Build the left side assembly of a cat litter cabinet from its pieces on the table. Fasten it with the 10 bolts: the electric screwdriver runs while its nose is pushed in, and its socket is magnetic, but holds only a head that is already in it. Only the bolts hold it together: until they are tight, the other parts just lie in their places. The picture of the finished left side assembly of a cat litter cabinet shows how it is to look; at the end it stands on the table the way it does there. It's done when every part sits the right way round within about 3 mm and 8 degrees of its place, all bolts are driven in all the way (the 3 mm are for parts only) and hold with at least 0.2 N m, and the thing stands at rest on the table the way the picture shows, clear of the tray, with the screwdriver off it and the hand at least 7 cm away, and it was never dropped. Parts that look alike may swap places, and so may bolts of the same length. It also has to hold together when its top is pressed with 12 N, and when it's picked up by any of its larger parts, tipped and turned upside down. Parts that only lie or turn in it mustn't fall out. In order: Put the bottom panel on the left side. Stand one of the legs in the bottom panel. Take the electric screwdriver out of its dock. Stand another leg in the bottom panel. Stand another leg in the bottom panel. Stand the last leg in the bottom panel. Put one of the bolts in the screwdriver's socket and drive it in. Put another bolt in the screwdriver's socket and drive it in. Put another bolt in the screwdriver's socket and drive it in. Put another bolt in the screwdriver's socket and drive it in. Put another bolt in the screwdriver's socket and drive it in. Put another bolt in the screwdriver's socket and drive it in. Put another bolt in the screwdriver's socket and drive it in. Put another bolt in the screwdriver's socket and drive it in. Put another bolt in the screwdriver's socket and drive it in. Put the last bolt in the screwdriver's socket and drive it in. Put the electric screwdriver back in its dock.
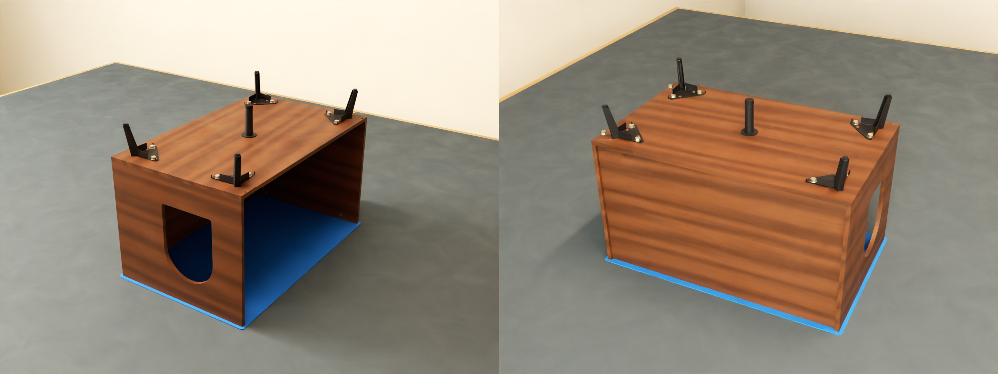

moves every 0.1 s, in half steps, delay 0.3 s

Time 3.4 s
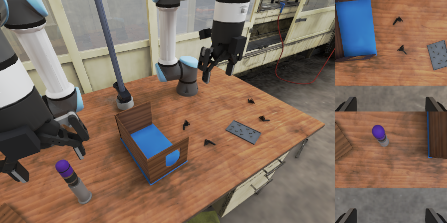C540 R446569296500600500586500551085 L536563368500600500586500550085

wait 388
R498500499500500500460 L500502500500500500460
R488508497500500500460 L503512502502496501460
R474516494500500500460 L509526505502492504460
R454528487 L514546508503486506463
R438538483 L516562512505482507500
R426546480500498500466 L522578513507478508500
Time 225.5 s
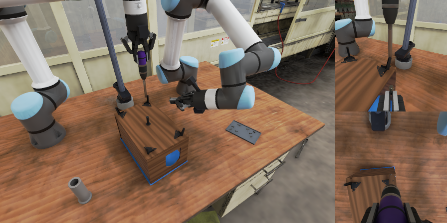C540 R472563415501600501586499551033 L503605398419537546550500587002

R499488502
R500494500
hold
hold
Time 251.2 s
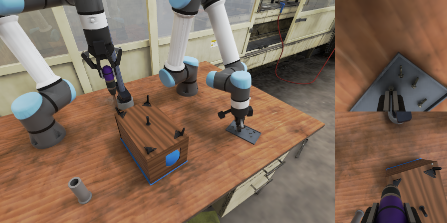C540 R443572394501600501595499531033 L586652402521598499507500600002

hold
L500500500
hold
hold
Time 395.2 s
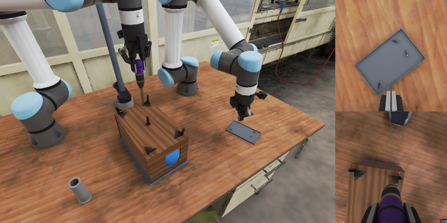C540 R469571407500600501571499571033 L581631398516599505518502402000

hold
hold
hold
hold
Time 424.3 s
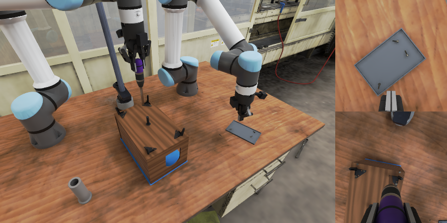C540 R469571407500600501568499573033 L581631398516599505518502402000

R500498500500502500500
R500498500500522500500
R500500500500514500500
R500500500500494500500
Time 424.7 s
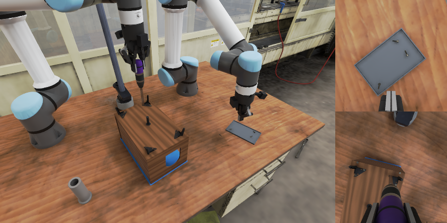C540 R469571407501600501566499575033 L581631398516599505518502402000

hold
R500500500500496500500
hold
hold
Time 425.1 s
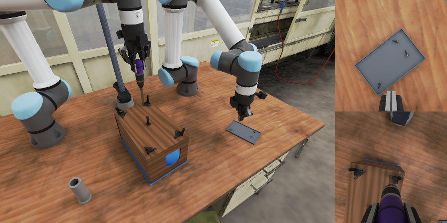C540 R469571407501600501568499573033 L581631398516599505518502402000

hold
hold
hold
R500504500
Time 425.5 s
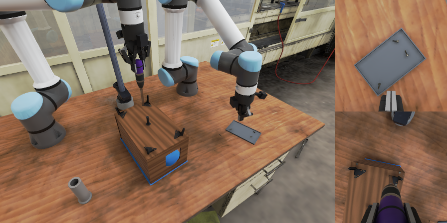C540 R469571407501600501568499574033 L581631398516599505518502402000

R500508500
R500510500
R500510500
hold
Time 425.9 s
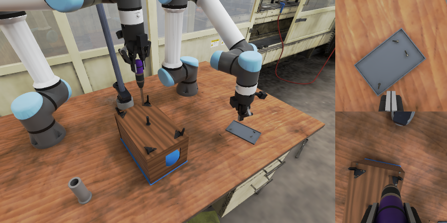C540 R469572407501600501568499574033 L581631398516599505518502402000

hold
hold
hold
hold
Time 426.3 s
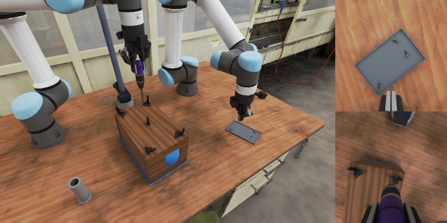C540 R469572407500600501568499574033 L581631398516599505518502402000

R500508500
hold
hold
hold
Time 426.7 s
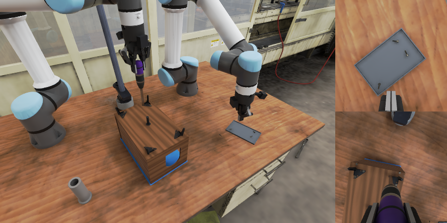C540 R469572407500600501568499574033 L581631398516599505518502402000

hold
hold
R500508500
hold
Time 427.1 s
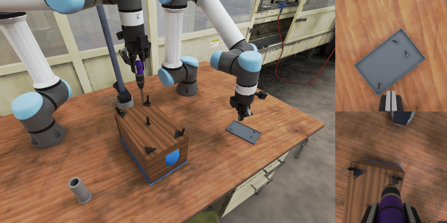C540 R469572407500600501568499574033 L581631398516599505518502402000

hold
hold
hold
hold
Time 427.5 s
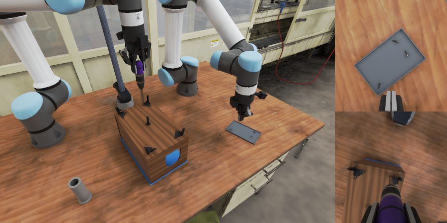C540 R469573407500600501568499574033 L581631398516599505518502402000

hold
hold
hold
hold
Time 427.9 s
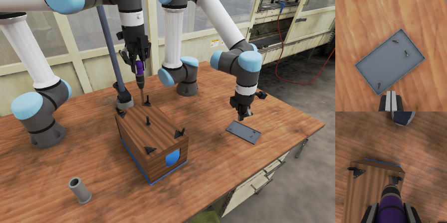C540 R469573407500600501568499574033 L581631398516599505518502402000

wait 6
R500504500
R498494499
R498484499
R498472499
R500456500
R502454501
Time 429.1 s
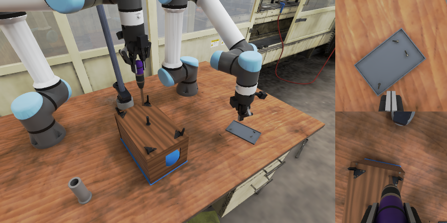C540 R469572407501600501568499574033 L581631398516599505518502402000

R502458501
R500464500
R500474500
R500488500
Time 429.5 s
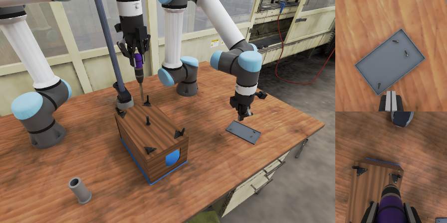C540 R469563407501600501568499574033 L581631398516599505518502402000

R500496500
hold
hold
hold
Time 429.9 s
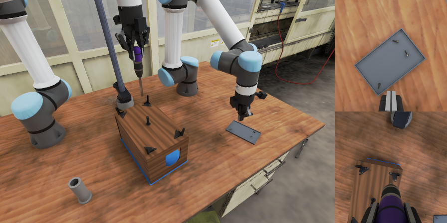C540 R469559407500600501568499574033 L581631398516599505518502402000

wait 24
L500500500500500500514
hold
hold
hold
hold
L500496500500498500500
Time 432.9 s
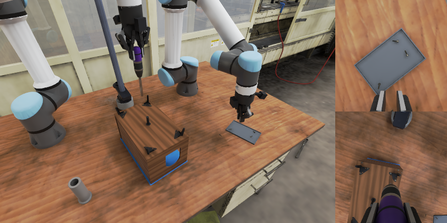C540 R469559407501600501568499574033 L581631398516599505518502402014

L498488499497494501500
L496486500497488501500
L494492499495478501500
L492498498495472501500
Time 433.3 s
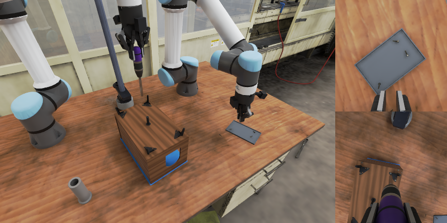C540 R469559407501600501568499574033 L581630398515599505520501402014

L492502498495468501500
L490504497492464502500
L489506498492464502500
L489508498492464502500
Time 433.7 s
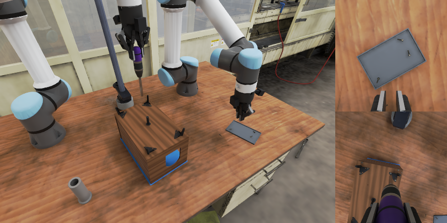C540 R469559407501600501568499574033 L579629398514599504539498408014

L489510498492464502500
L489508498492464502500
L490508497492464502500
L490510497493466500500
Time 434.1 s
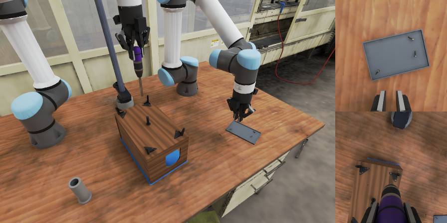C540 R469559407501600501568499574033 L577631398511599501563494423014

L489512498495466501500
L489510498494464503500
L489510496492464502500
L490510497492464502500
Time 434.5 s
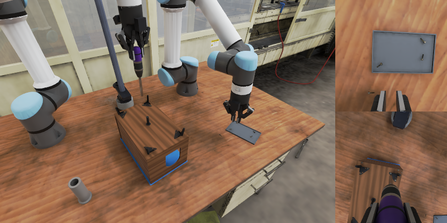C540 R469559407501600501568499574033 L575633397511599499581491442014

L489510498492464502495
L489510498492464502500
L489512498492466502500
L490512497492466502500
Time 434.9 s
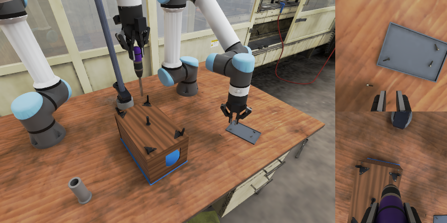C540 R469559407501600501568499574033 L573635396510599496594490468013

L490512497493464500500
L490512497493464500500
L490514497492464502500
L490514497492466502500
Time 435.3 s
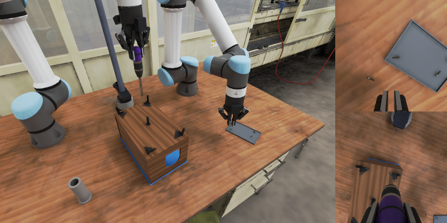C540 R469559407501600501568499574033 L570638396510599493599490495008

L489514498492466502500
L489514498492464502500
L489514498494464503500
L491514499494464503500
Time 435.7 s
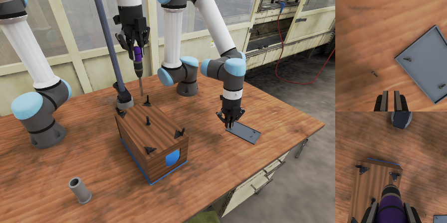C540 R469559407501600501568499574033 L568641395511599490597491522008

L492514498493464500500
L490516497493466500500
L489518498492466502500
L491520499492466502500
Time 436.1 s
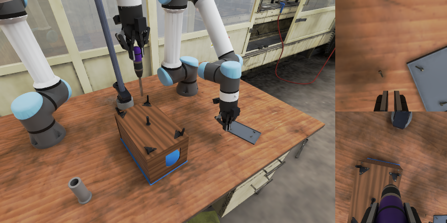C540 R469559407501600501568499574033 L566644395513598488587495548008

L492518498493472500500
L495520497496480500500
L497524498497488501500
L498518499
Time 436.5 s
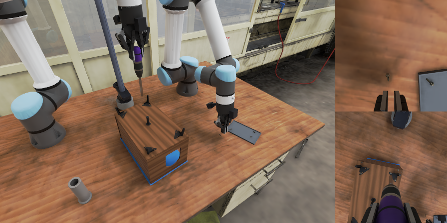C540 R469559407501600501568499574033 L564648394515598486573499568008

hold
L500500500500500500500
hold
hold
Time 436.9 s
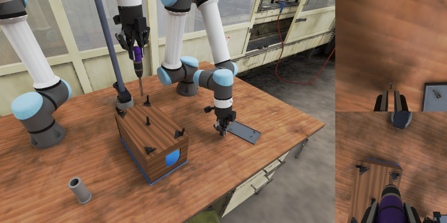C540 R469559407501600501568499574033 L564651394515598486569500572008

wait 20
L500504500
L500508500
L500510500
L500510500
L500508500
L500508500
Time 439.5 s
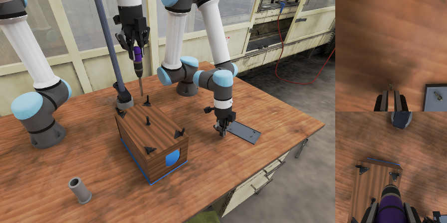C540 R469559407501600501568499574033 L564653394515598486569500572008

L500506500
hold
hold
hold
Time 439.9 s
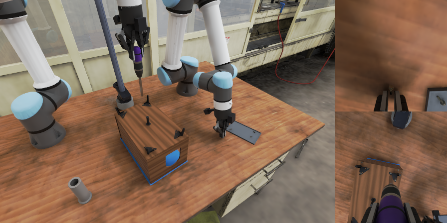C540 R469559407501600501568499574033 L564654394515598486569500572008

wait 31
L500502500500500500495
L500504500
hold
L500502500
hold
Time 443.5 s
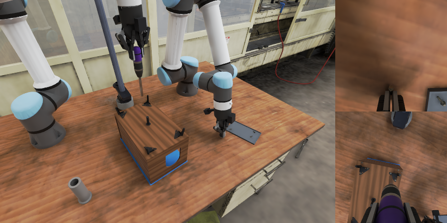C540 R469559407501600501568499574033 L564654394515598486569500572002

hold
L500498500
L500486500
L500476500
L500474500
L500482500
L501490498
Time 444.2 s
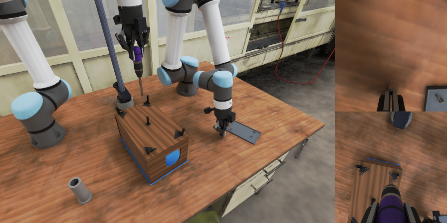C540 R469559407501600501568499574033 L564652394515598486569500572002

L500498500
hold
hold
hold
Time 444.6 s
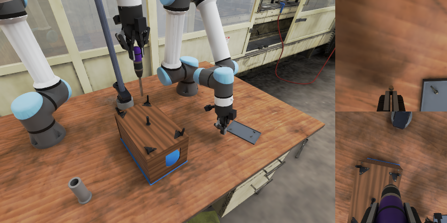C540 R469559407501600501568499574033 L564649394515598486569500572002

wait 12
L498494499
L496480500502500501500
L490466501504498505500
L476454502510496515500
L462446501515496522500
L451446504522496527500
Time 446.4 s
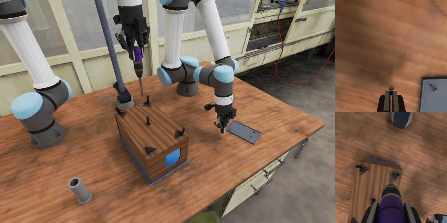C540 R469559407501600501568499574033 L562645394514598487569500573002

L444450504524496530500
L442456503523494532500
L442460503523494532500
L443462502523494532500
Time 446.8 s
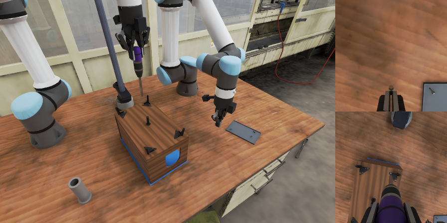C540 R469559407500600501568499574033 L552634395497600500566502575002

L443464502525496533500
L443466502524496535500
L442468503522494534500
L442468503523494532500
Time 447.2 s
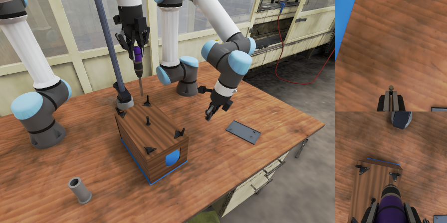C540 R469559407500600501568499574033 L540626396474595516562503578002

L443468502525494533500
L443470502525494533500
R503494499 L442472503524494535500
R508482498500502500500 L443472502522494534500
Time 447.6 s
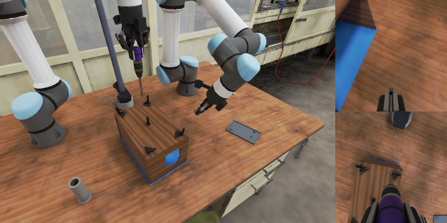C540 R469559407501600501568499574033 L528618397453583530558504581002

R521468496500506500500 L444470500523494532500
R543460490500512500500 L445470503523494532500
R565460484500516500500 L447474504523494532500
R584464479502520501500 L453478501521496528500
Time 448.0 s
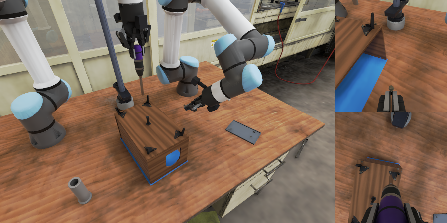C540 R471556407501600501569499572033 L515612397435565540554503584002

R594470478500524500500 L461480500518496524500
R588482480500522500500 L472486500512496519500
R573496482500518500500 L482492499508498514500
R549510487501512498500 L491498499
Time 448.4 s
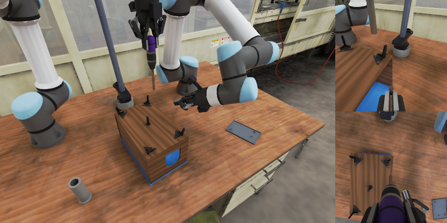C540 R488548402500600500579499561033 L505606398423544545551500586002

R527516493501506498500
R508510498
hold
R500496500
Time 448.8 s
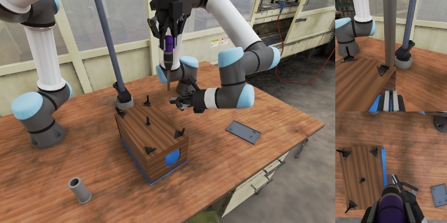C540 R500549400501600501585499553033 L502605398420538546550500587002

hold
hold
hold
hold
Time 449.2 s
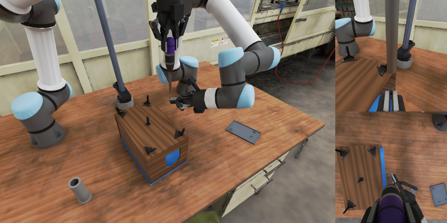C540 R500549399501600501585499553033 L502605398420538546550500587002

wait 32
R500502500
R500508500
R500516500
R500520500
R498520499
R498518499
